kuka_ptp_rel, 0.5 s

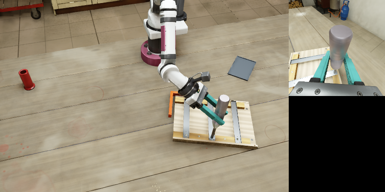R joints 14 44 98 71 58 33, 546 56 915, 54 65 -54, 77 -64 0, 36. Camera 1045 -352 1668, -65 18 -74, 26 97 0

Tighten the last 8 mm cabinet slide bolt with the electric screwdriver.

PTP_REL {A1 0.00, A2 -0.50, A3 0.03, A4 -0.41, A5 0.04, A6 0.60}
GRIP(0.0)
